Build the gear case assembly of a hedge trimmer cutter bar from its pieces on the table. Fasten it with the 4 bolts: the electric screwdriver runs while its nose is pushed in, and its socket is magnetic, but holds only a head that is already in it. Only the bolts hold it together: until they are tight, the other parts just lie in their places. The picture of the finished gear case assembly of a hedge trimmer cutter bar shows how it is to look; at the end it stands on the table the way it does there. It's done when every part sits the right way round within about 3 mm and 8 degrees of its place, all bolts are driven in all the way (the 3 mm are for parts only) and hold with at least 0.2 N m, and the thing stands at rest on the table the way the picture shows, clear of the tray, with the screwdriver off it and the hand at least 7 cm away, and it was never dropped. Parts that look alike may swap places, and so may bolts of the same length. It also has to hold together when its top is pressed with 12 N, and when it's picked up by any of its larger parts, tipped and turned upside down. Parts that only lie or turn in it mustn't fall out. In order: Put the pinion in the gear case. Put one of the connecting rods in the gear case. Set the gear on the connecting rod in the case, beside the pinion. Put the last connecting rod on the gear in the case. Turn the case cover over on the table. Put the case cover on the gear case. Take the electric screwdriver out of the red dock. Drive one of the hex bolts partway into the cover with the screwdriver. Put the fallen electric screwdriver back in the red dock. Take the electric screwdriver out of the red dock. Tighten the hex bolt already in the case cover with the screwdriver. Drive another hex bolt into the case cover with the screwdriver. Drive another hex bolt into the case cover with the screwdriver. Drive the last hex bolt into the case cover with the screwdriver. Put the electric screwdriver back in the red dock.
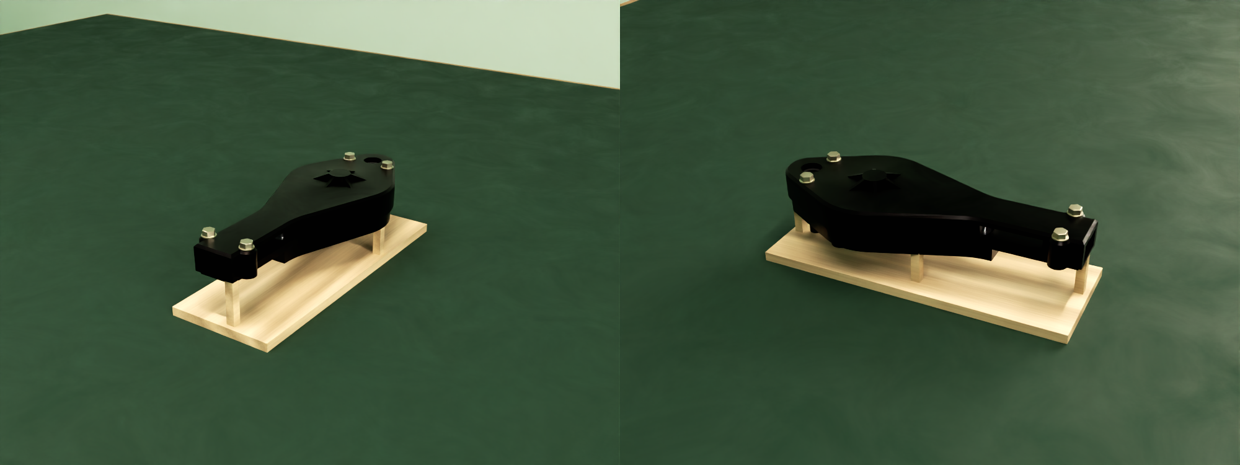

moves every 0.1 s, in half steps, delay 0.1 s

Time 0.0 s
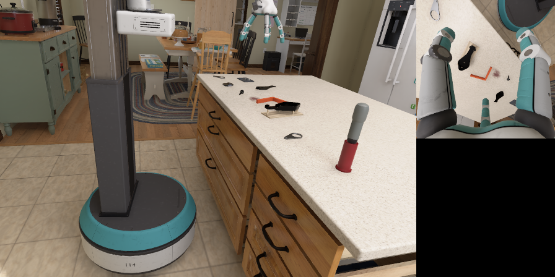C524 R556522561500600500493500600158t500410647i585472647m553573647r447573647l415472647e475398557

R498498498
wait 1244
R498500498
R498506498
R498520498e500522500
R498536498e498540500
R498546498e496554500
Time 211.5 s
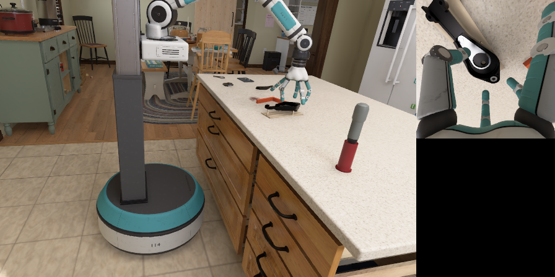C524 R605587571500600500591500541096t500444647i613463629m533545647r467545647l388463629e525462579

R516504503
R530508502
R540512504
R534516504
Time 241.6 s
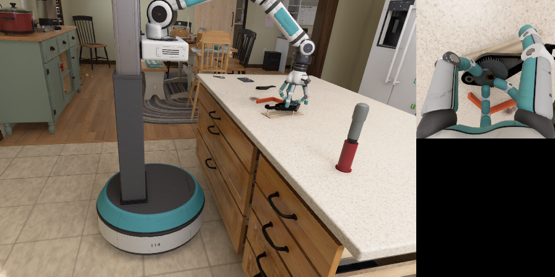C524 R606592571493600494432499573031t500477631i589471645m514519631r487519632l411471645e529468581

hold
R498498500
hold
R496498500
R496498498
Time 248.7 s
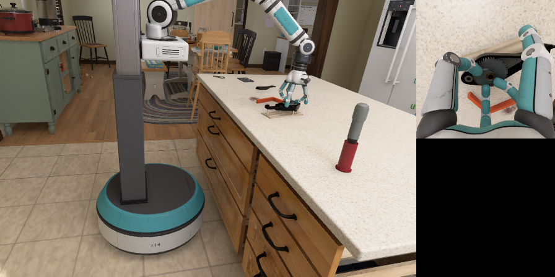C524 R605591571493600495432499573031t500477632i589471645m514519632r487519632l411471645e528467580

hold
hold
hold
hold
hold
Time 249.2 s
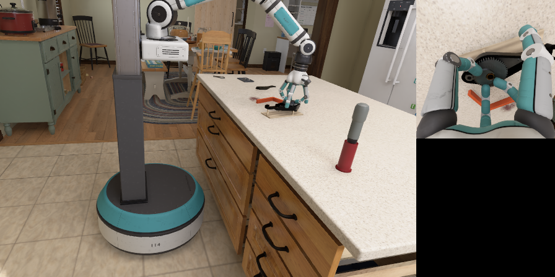C524 R606591571493600499431496573031t500477632i589471645m514519632r487519632l411471645e528468579

R498498500502500500500
R500500500
R500502500
R498504500
R498502500
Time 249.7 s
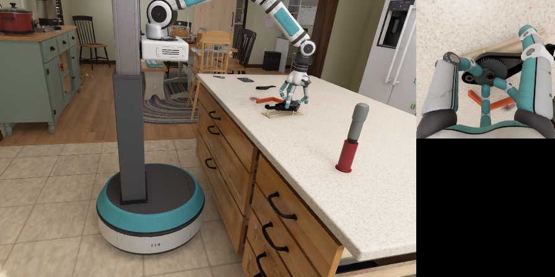C524 R606592571493600500431495573031t500477632i589471645m514519632r487519632l411471645e529469579

hold
Rr505492495
hold
R498498498
hold
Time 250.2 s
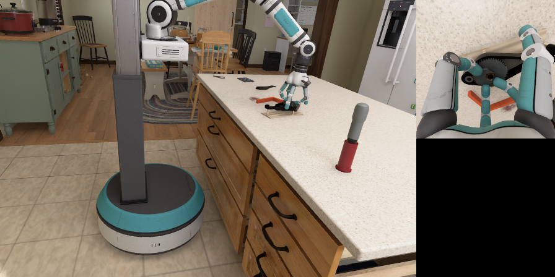C524 R606593571493600500431495573031t500477632i589471645m514519632r487519632l411471645e529469579

Rm493489491
hold
R500496502
R500498502
R500500502
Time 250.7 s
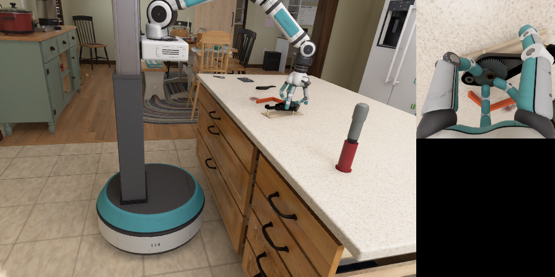C524 R606593571493600500431495573031t500477632i589471645m514519632r487519632l411471645e529469579

R498498502
hold
R498498500
hold
R498500500
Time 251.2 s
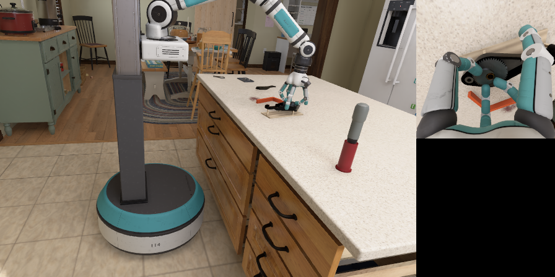C524 R606593571493600500431495573031t500477632i589471645m514519632r487519632l411471645e529469579

hold
hold
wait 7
Rm492489490
hold
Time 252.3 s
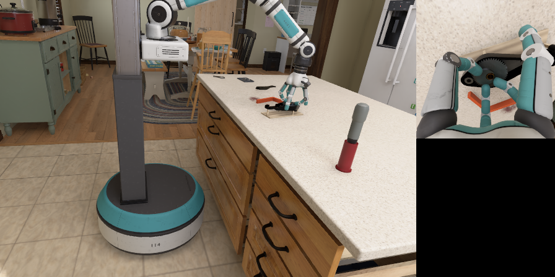C524 R606594571493600500431495573031t500477632i589471645m514519632r487519632l411471645e529469579

hold
Rt501512492
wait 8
Rt501512492
Rt501512492
Rt501512492
Rt501512492
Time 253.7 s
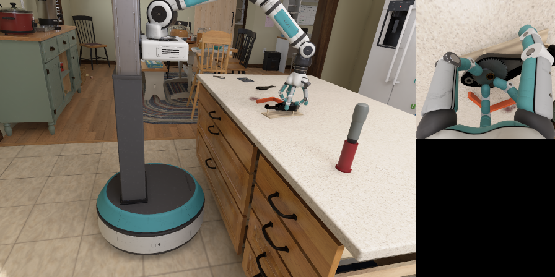C524 R606594571493600500431495573031t500477632i589471645m514519632r487519632l411471645e529469579

Rt501512492
Rt501512492
Rt501512492
Rt501512492
Rt501512492
Rt501512492
Rt501512492
Rt501512492
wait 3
R500498500500502500500
hold
R500498500500504500500
R500498500500504500500t501512491
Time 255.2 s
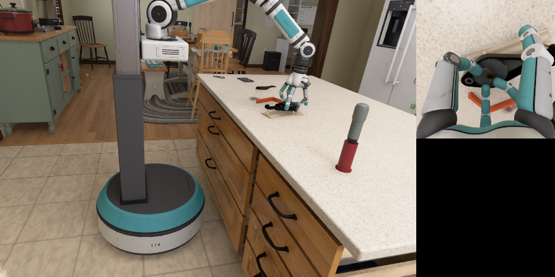C524 R606594571493600500432495573030t500477633i589471645m514519632r487519632l411471645e529470579

R498498498t501512491
Rt501512491
R498498500500498500500t501512491m492489491
R498498500500494500500t501512491
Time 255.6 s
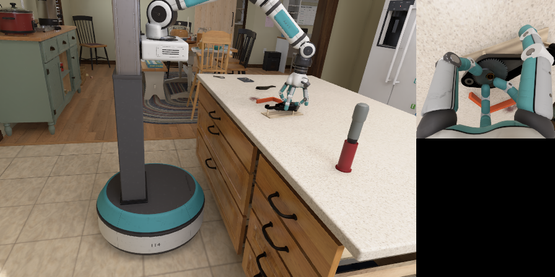C524 R606594571493600500433495574030t500477633i589471645m514519632r486519632l411471645e529470579

R498498500500492500500t501512491
R500498500500494500500t501512491
R500496500500496500500t501512491
Rt501512491
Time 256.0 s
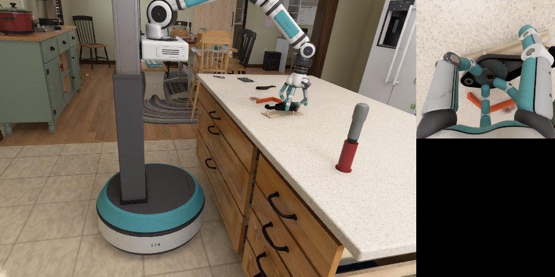C524 R606594571493600500430495571030t500477633i589471645m513519632r486519633l411471645e529470579

R500496500500502500500t501512491
R500496500500506500500t501512491
R498496500500506500500t501512491
R498498498500506500500t501512491
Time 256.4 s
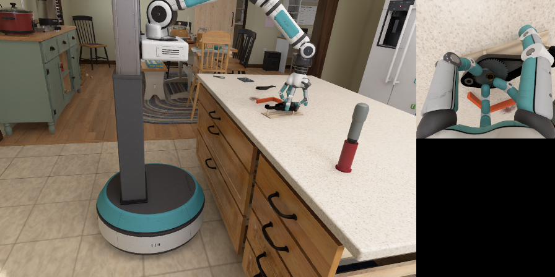C524 R606594571493600500431495572030t500477633i589471645m514519632r486519633l411471645e529470579

R498498498500506500500t501512491
R498498498500504500500t501512491m493489491
Rt501512491
R500498500500498500500t501512491
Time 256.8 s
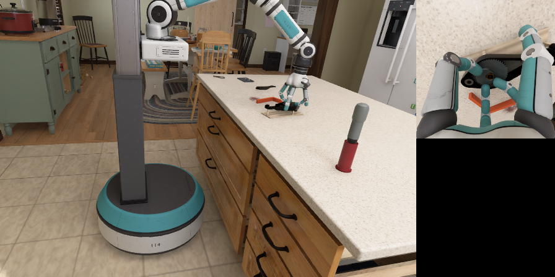C524 R606594571493600500434495575030t500477633i589471645m514519632r486519633l411471645e529470579

hold
R500498500500498500500
hold
hold
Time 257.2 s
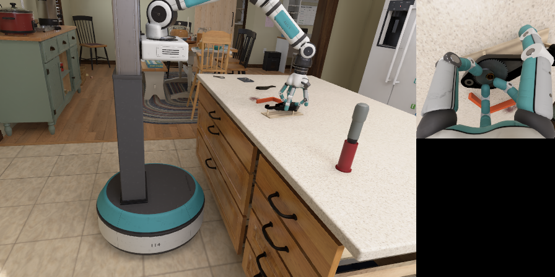C524 R606594571493600500433495574030t500477632i589471645m513519632r486519633l411471645e529470579

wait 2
Rt500508495m495492495r504495497
Rt500502499m499498499r501499499
R500494500t500499500m500501500r500501500
Rr499501500
R498494502t500498500m501501500
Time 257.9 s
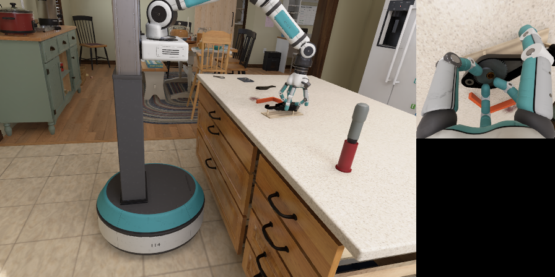C524 R606594571493600500433495574031t500477632i589471645m513519632r486519633l411471645e529470579

Rt500496500i511496494m502503500r498503500l489496494
Ri516495491m502502500l484495491
Ri517494489l486495492
Ri512496491l488496491
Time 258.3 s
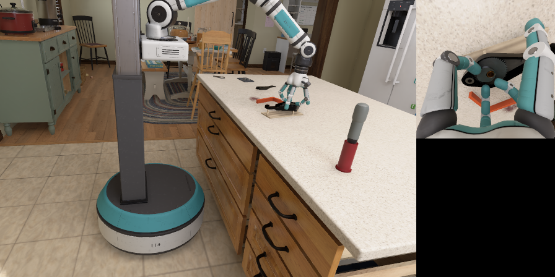C524 R606594571493600500433495574037t500473632i603467638m515521632r485522633l398467638e529470579

Ri509497492l490497492
R498496498t500498501m502502501r499501500
R498488498t500497501i504499496m502503501r498503500
R498480498t500498500m502502500r499502500l498499498
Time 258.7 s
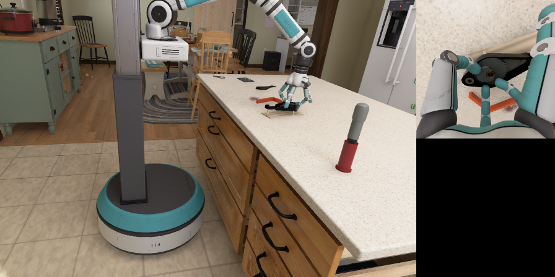C524 R606593571493600500433495574041t500471633i611464630m516523633r484523633l388464630e529469579

R498472498t500496501m503504501r497504501
R498470500t500499500i501500500m501501500r499501500
R498472500t500496502m502503502r497503502
R500476500t500494506m504505506r496505506
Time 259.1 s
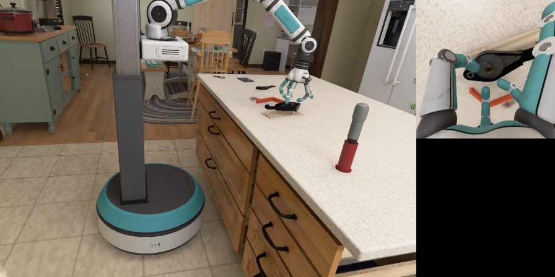C524 R606587571493600500433495574047t500469633i613463629m518525633r482525633l387463629e527466579

Rt500493506
R498496500m503504505
R498498500r499502502
hold
